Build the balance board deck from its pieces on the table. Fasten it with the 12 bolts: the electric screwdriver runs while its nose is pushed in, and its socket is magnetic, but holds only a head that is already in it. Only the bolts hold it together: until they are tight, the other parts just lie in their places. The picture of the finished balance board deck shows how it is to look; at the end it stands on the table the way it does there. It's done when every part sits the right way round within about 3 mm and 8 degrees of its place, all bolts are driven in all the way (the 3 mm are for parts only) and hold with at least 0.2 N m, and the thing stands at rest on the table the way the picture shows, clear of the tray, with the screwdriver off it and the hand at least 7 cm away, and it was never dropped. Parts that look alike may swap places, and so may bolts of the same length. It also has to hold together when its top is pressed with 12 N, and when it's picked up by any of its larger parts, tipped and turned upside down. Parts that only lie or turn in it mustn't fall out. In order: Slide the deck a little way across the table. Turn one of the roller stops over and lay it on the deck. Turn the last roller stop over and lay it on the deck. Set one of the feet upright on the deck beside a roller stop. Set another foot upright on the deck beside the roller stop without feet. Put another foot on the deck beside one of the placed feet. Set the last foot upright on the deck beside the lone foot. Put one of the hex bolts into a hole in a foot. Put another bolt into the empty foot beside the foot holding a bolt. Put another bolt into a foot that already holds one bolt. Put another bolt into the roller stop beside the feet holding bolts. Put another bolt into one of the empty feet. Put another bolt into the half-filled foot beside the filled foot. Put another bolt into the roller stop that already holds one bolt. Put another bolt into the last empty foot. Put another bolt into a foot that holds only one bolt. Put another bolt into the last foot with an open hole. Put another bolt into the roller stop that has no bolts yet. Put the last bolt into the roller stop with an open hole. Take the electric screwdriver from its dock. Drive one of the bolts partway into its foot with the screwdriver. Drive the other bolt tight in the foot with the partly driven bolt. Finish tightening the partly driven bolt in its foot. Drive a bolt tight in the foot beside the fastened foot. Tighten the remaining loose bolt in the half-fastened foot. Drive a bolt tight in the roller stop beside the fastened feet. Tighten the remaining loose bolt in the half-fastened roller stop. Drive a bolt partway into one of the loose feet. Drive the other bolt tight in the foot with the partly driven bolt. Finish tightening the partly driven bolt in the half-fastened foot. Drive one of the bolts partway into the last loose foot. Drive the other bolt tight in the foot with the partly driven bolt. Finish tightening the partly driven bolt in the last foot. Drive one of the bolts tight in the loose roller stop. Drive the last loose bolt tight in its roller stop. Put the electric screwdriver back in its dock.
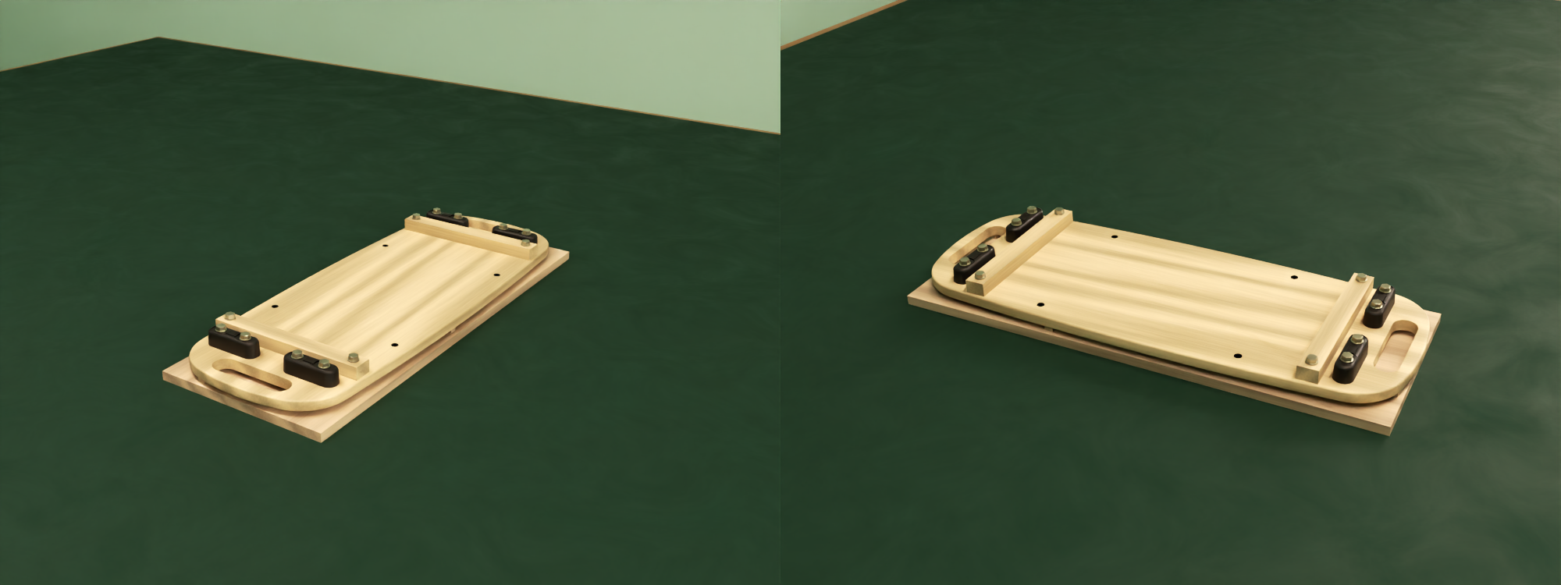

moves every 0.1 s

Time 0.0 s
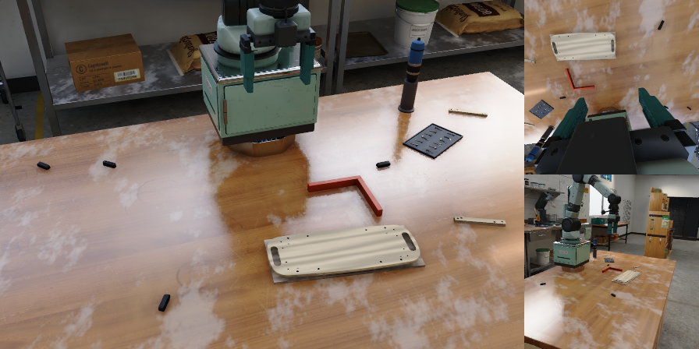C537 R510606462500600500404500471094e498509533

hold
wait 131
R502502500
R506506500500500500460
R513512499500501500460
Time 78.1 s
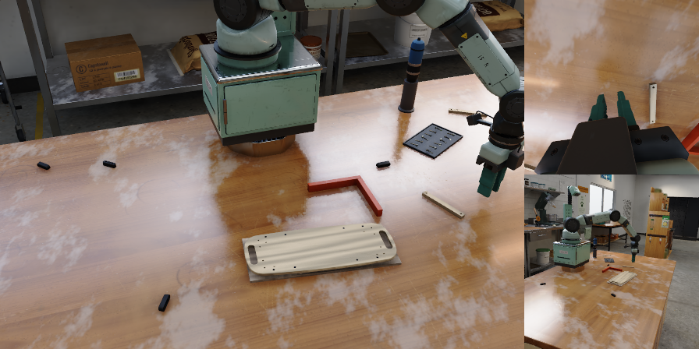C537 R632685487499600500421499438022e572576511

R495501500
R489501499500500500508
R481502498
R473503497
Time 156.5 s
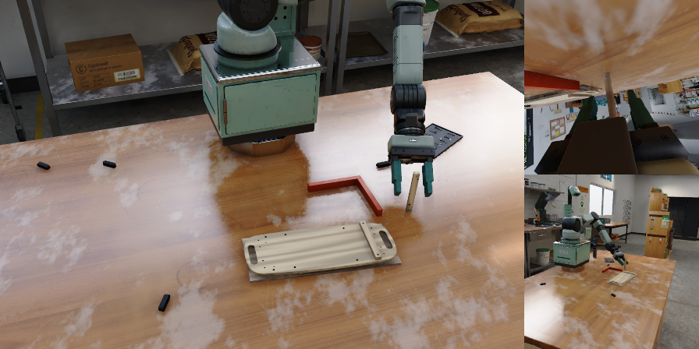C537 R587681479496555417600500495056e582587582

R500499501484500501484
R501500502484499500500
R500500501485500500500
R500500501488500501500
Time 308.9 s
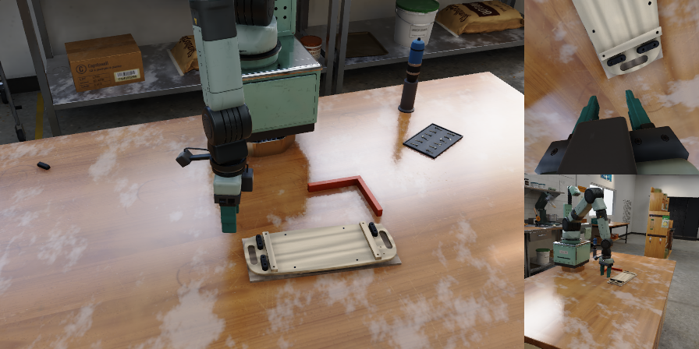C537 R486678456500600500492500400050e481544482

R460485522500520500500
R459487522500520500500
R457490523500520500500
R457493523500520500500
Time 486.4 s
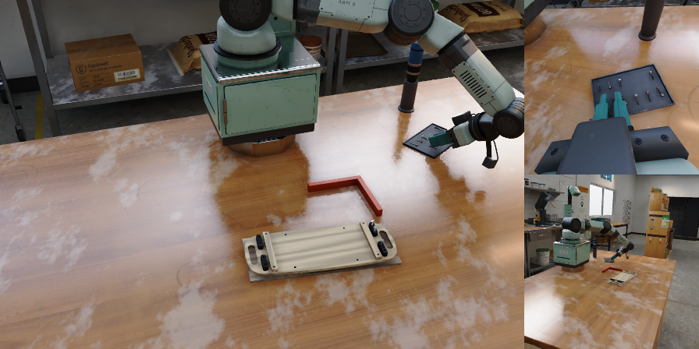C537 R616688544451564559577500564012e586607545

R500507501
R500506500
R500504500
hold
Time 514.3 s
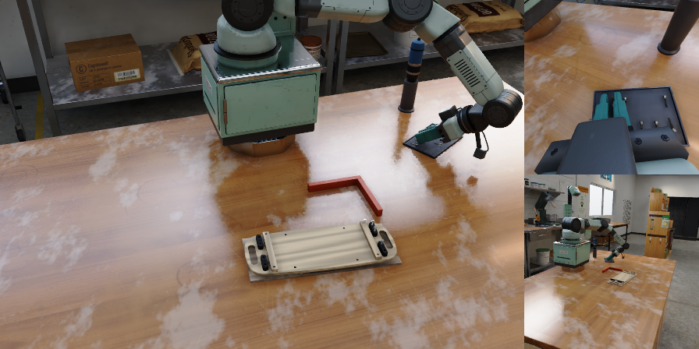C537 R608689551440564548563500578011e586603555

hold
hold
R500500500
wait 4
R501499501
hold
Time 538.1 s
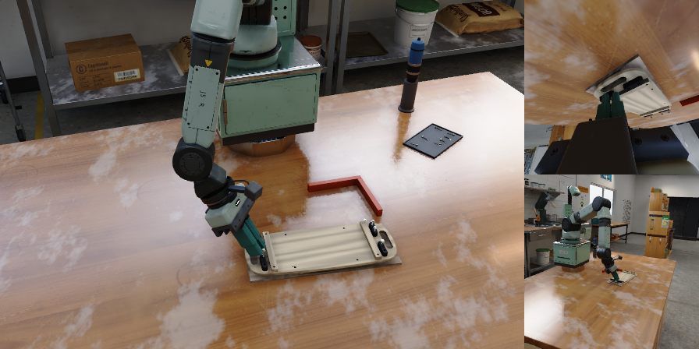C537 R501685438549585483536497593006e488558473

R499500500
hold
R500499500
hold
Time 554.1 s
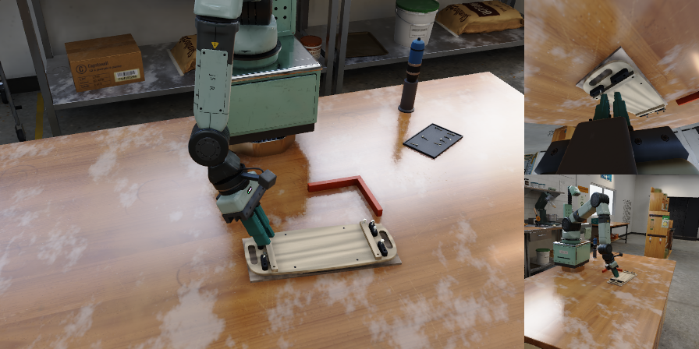C537 R506680443543589484538498592011e489552476

R529485529503503511500
R533486534504504512500
R533488537505504513500
R532490537505503513500
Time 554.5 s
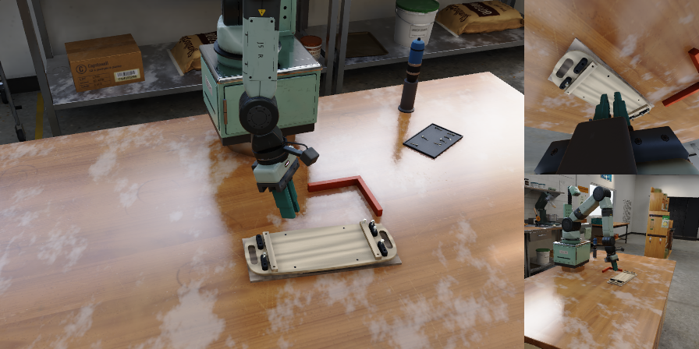C537 R519674457526596488543500590011e503540485

R529493533504503512503
R529494531504503511500e538488521
R527495530504503510500
R527495529504503510496
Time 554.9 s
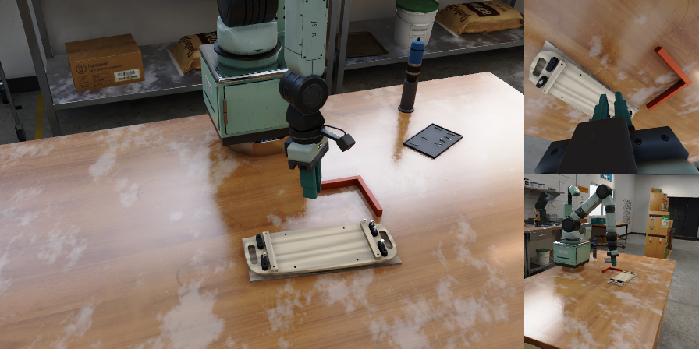C537 R531672470511599492546502589014e519535493

R525496529504504510500
R526495528504504509500
R527495527504504509507
R529495528504503510500
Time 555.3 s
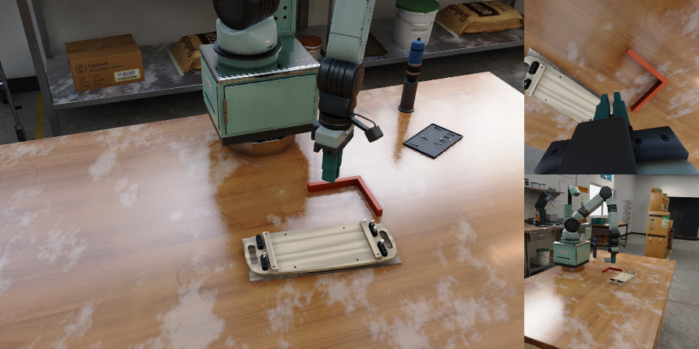C537 R540670479499600497550503587010e547536512

R531496532505504511500
R533497536506505513500
R534500538507505513500
R534501539507505513500
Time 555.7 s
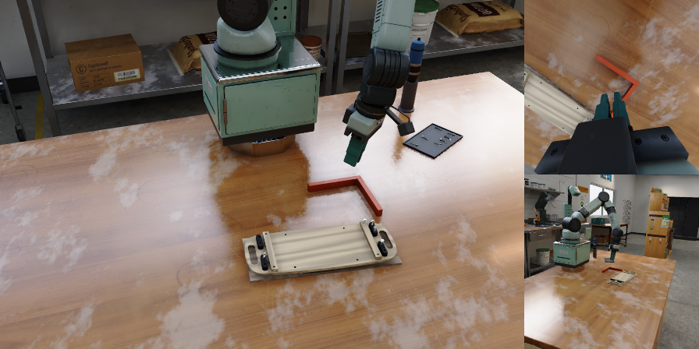C537 R555669495480598507555506583010e566544537

R535502538507505513500
R536502537506505513500
R538504538507505513500
R538506538507506512500
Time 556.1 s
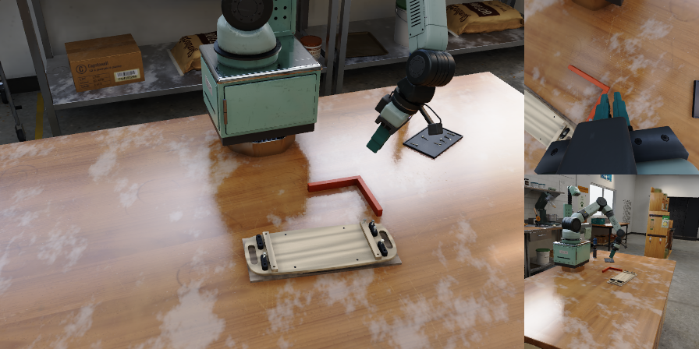C537 R570669510463591517559509580010e576555553

R538509540508506512500
R536510540508506512500
R537511541508505512500
R537511539508506511500
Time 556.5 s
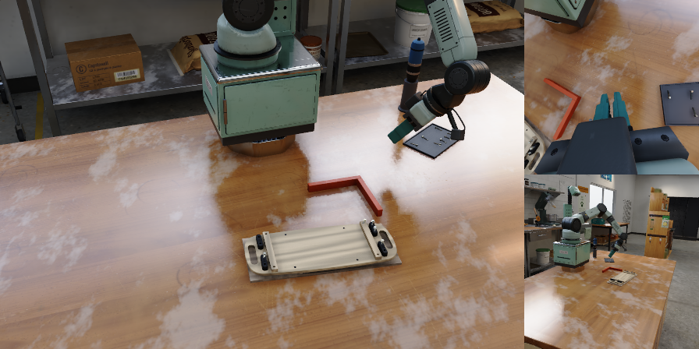C537 R585673527450581530564512576010e581568558

R536512538508506511500
R534514536508506510500
R531516533508505509500
R526516528507505508500
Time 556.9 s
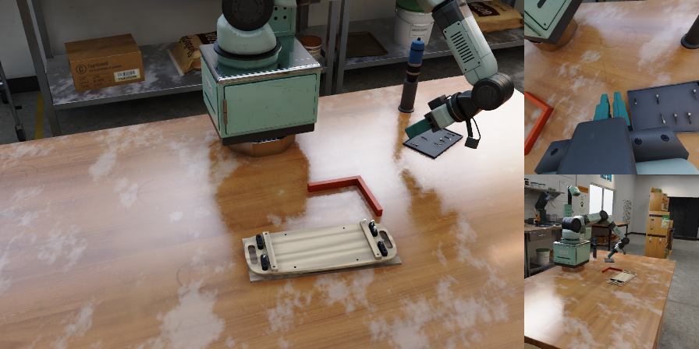C537 R599679541441569542567513573010e585583556

R520517524506504506500
R514516516504503504500
R509514509503502502500
R504509504
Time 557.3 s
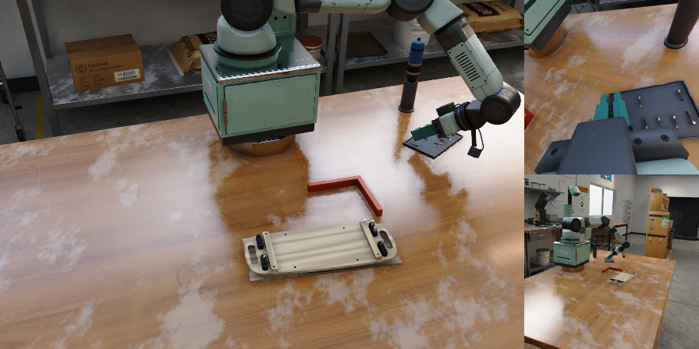C537 R604685547439564547569514571010e587596553

R502505502
R501503501500501500500
hold
hold
hold
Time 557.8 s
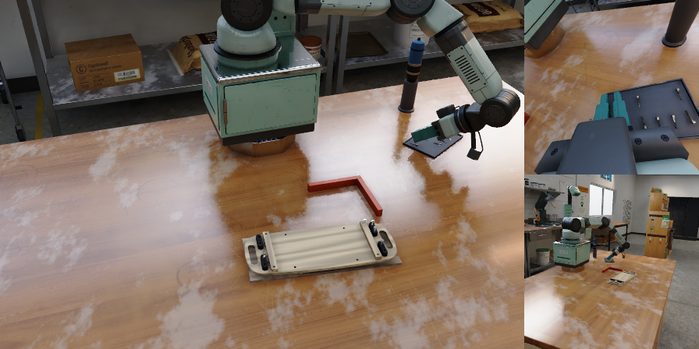C537 R604686547439563548570514571010e587597552

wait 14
R500501500
R500503500
R500505501
R501506501
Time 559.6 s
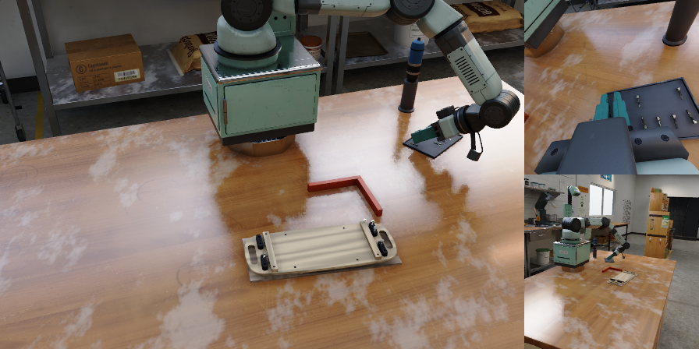C537 R604687547439563548570514571010e587598552

R500506500
R500505500
R500504501
R500503501
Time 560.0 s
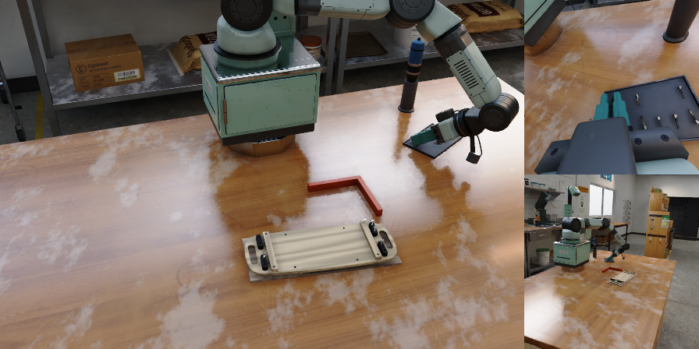C537 R605689547439563548570514571010e586600552

R500502500
hold
hold
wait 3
R500499499
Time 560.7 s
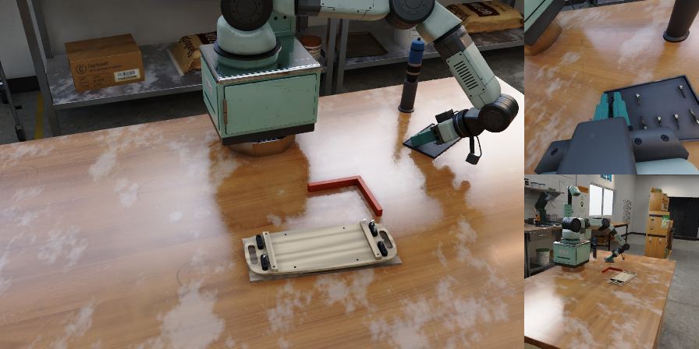C537 R605690547439563548570514571010e586601552

hold
R500499499
hold
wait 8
R500500500500500500497
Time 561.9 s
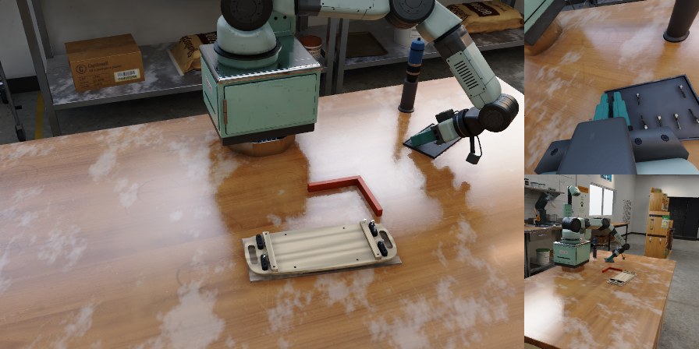C537 R605689547439563548570514571010e586600551

hold
R500500500500500500497
hold
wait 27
R500499500
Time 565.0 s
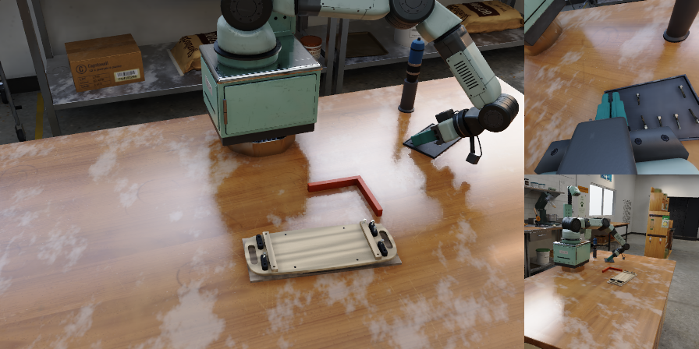C537 R605689547439563548570514571006e586600551

R501497500
R499494499
R496490497499499499500
R490486493498498497500
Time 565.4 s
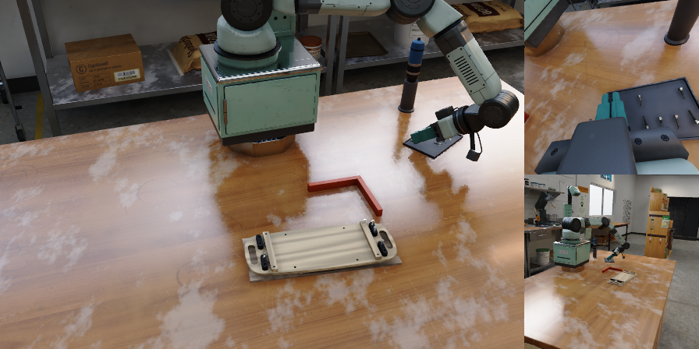C537 R604686546439564547569513571006e587598552

R485482488496497495500
R479481481495497494500e496463515
R474481475494496492500
R468483470493495491500
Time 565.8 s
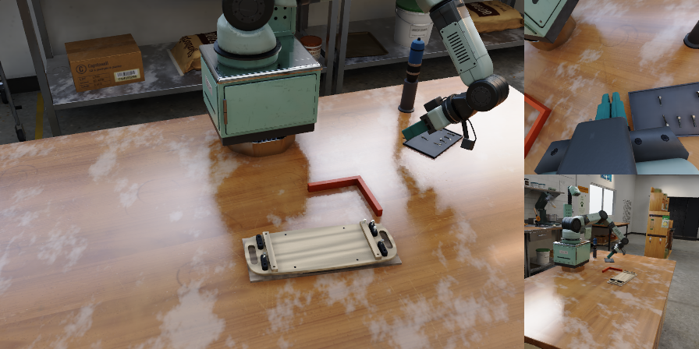C537 R594679538444573539567512573006e585583557

R464485468492494489500
R463488467491494489500
R463489467491494489500
R464490466492494489500
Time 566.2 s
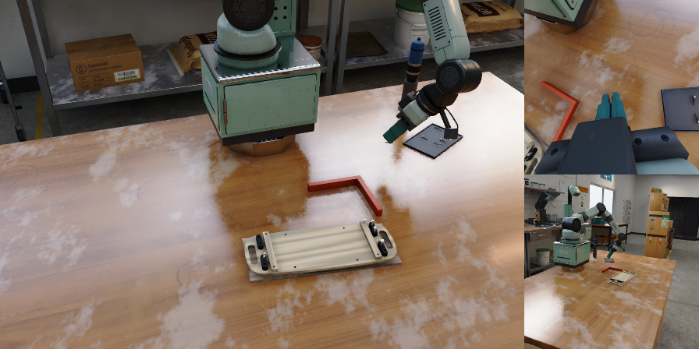C537 R579674525454585526563510577006e581567560

R464490465492494488500
R465491465492494488500
R465492464492494488500e486472486
R465493464492495488500
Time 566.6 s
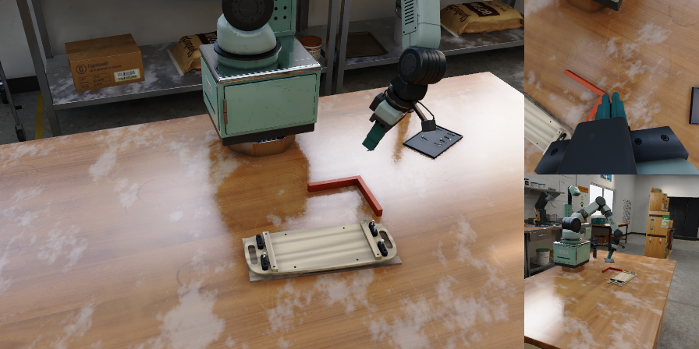C537 R564670511469594513558508581006e575554555

R463494464492495488500
R462496465493495488500
R462498467493494487500
R464499469493495487504
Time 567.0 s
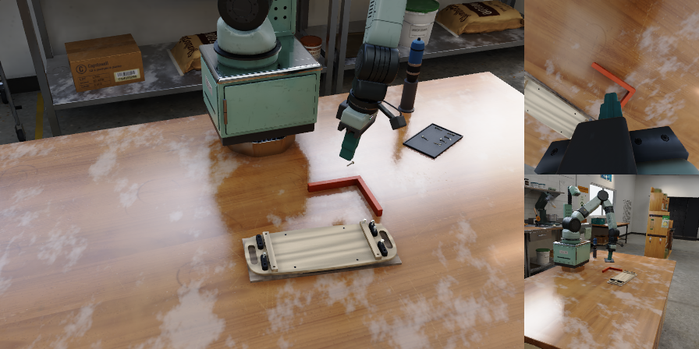C537 R549669497486599501553506584000e565542539

R468499472494495489490e457476443
R471499473495496490500e457483448
R506500506501501502500e508504511
hold
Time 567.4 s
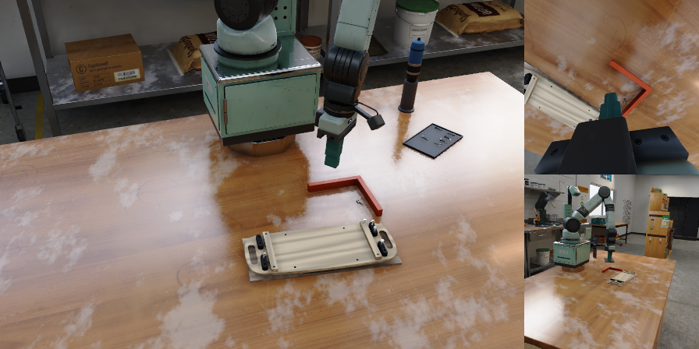C537 R544669493493600499552505585000e552535522

hold
hold
hold
R500500500
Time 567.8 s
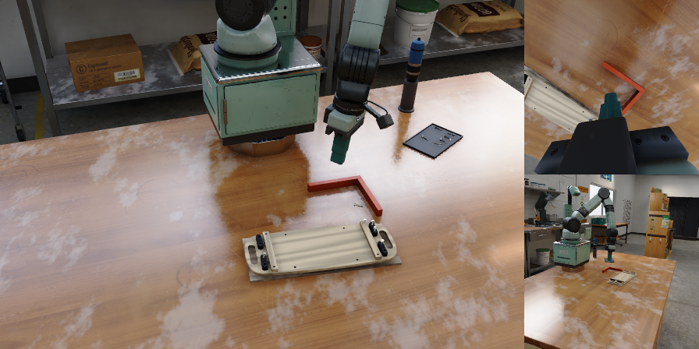C537 R545669494490600499552506585000e558537529

hold
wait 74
R500499500
R500497500
R501496499
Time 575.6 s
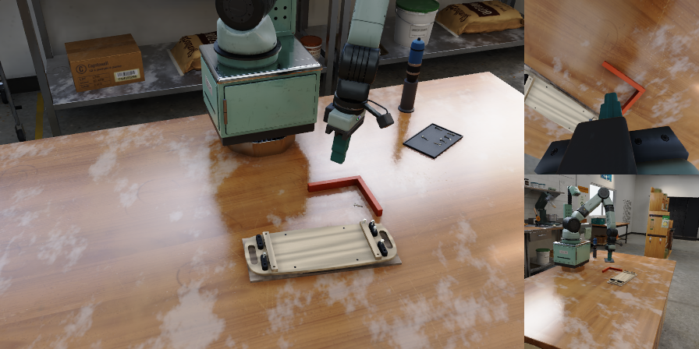C537 R545669494490600499552506585000e558537529

R503497499500499499500
R505503497500498498514
R508510493501496498513
R512519489501495497500
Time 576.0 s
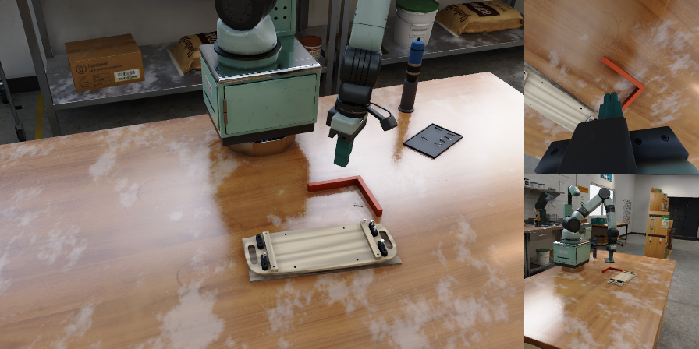C537 R547670492492600499550505586000e557537527

R516528487501494496500
R515532487501494496500
R513531488501495496500
R509524491500496497500
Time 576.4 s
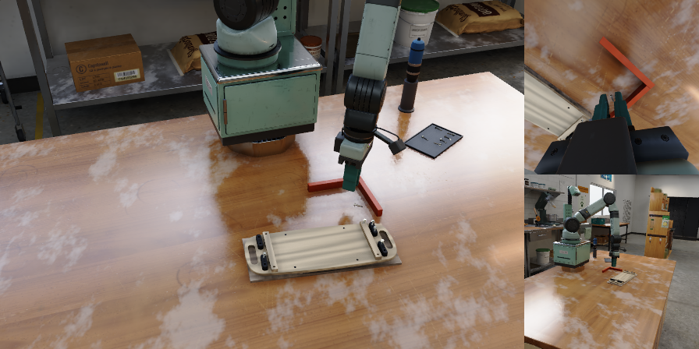C537 R553683487498600500543500590013e558546514

R506517494500498497500
R504510497500499498500
R501505498
hold
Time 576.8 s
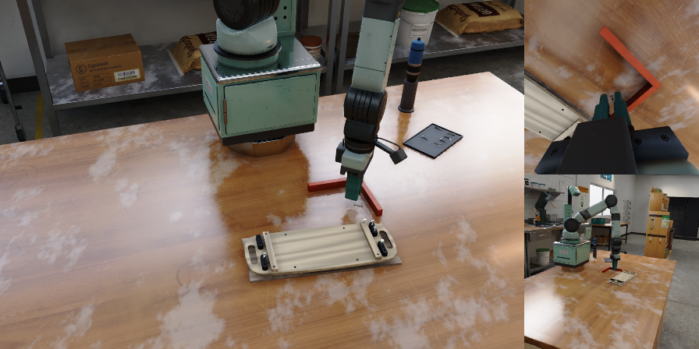C537 R554687486500600500541500591013e556550507

hold
hold
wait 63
R500501499500499500500
R500501499500497500500
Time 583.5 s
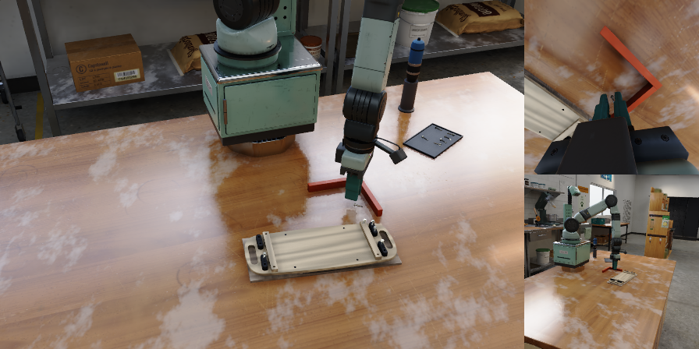C537 R554687486500600500541500591013e555550506

R500502499500496500500
R499504500500496500500
R499505499500497500500
R499505499500498500500
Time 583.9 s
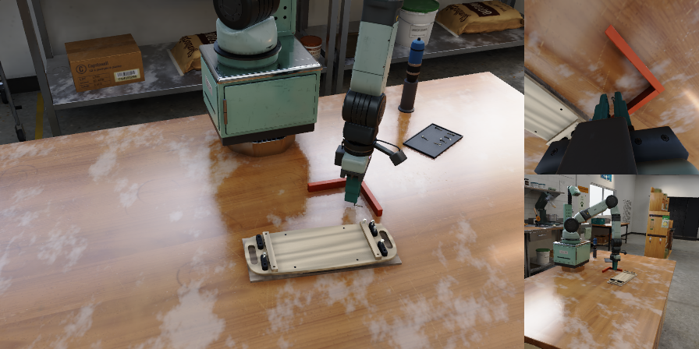C537 R554689485500600500535500594013e554551504

R500506500
R499506500
R499505500
R500504500
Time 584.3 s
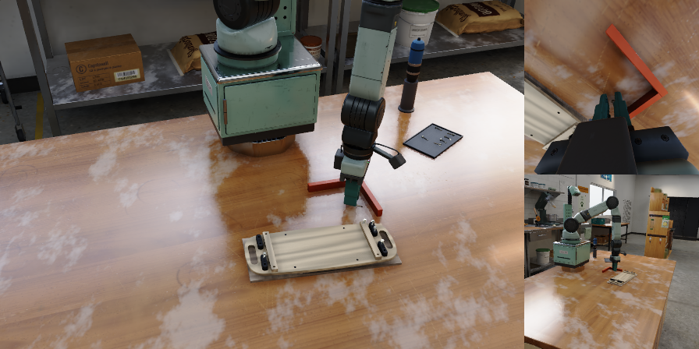C537 R554691485500600500535500594013e553552502

R500505500
R500505500
R500505500
R500504500
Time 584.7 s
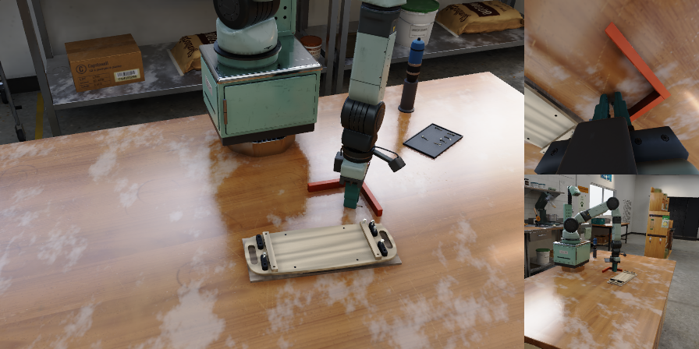C537 R554693485500600500535500594013e552554499

hold
hold
R500500500
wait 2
R500500500500500500497
R500500500500500500497
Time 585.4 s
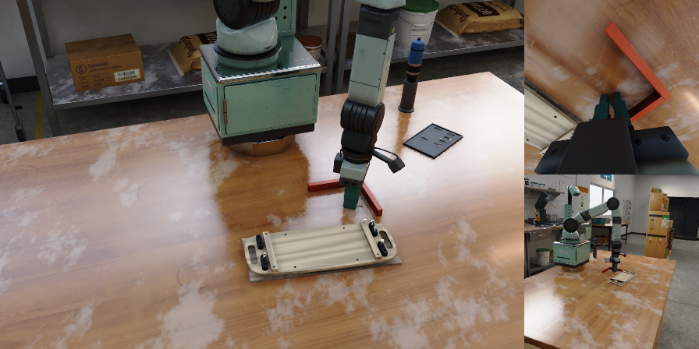C537 R554693485500600500535500594013e552554498

R500500500500500500506
R500500500500500500506
R500500500500500500506
R500500500500500500506
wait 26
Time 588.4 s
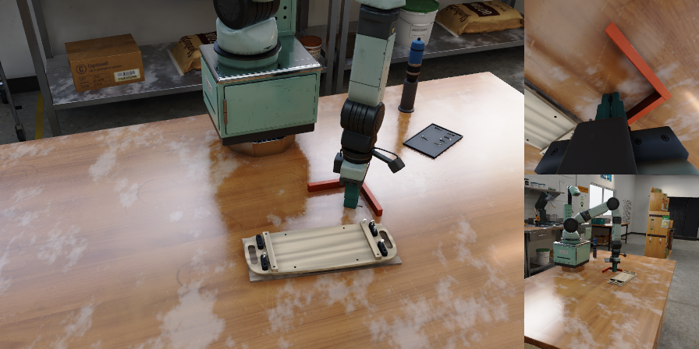C537 R554693485500600500535500594006e552554498

R500498500
R500495500
R504490503500499500500
R508487507500498500500
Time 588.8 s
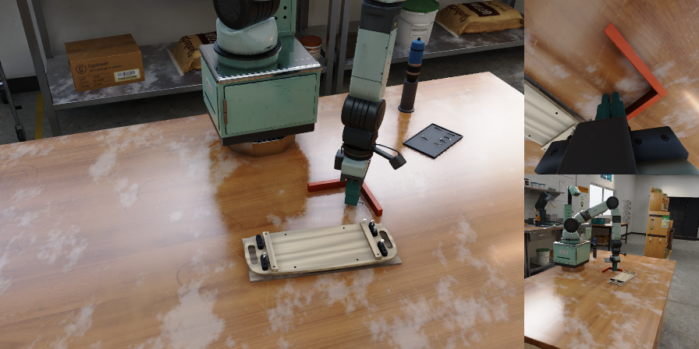C537 R555691486500600500534500594006e553553501

R513482514500496500500
R517479520500495501500
R524478525500493501500
R530480530500491500500
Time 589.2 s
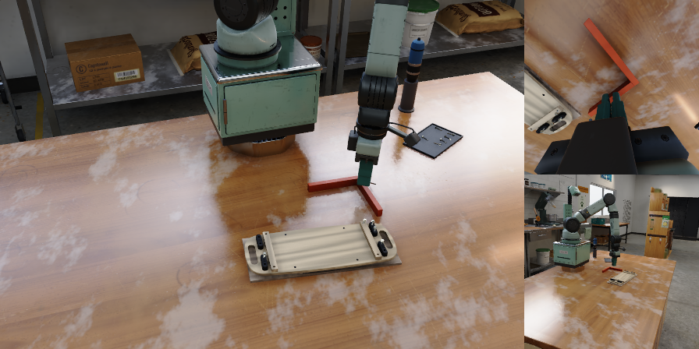C537 R561683493499600500528500596006e560547517

R535484534500489500500
R535489536500489500500
R537493538500489500500
R537495538500489500500
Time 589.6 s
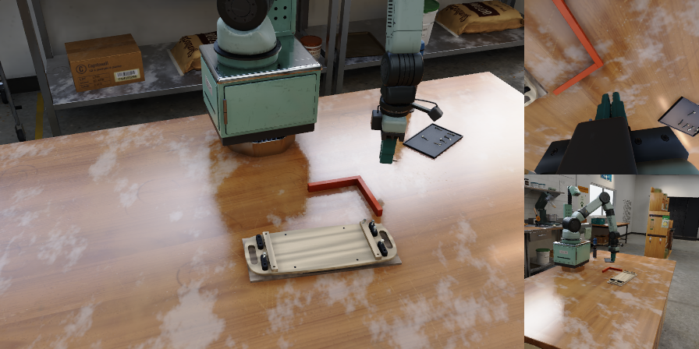C537 R578678509499600500511500599006e566544537

R538498537500489500500
R538500537500489500500
R536504537500489500500
R535508539501489500500
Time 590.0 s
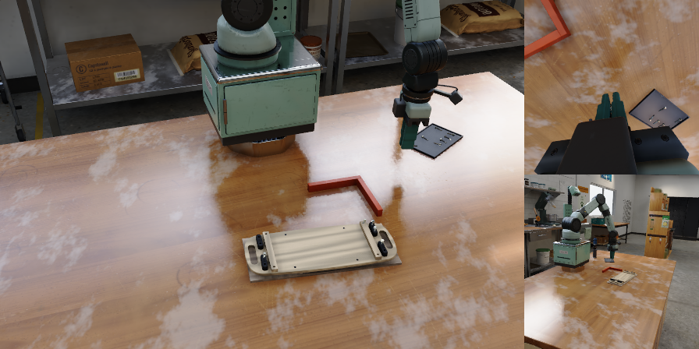C537 R591678522499600500497500600006e571547554

R535511537501489499500
R535514536500489499500
R532517532500491499500
R528519529500492500500
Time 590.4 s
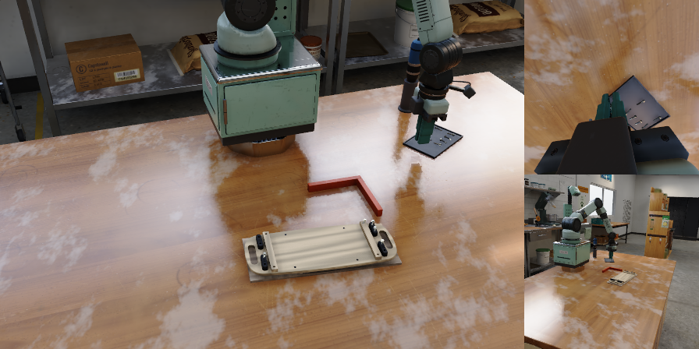C537 R607685538499600500481500598006e575555566

R520519521500494500500
R515517516500495500500
R509514509
R504510505
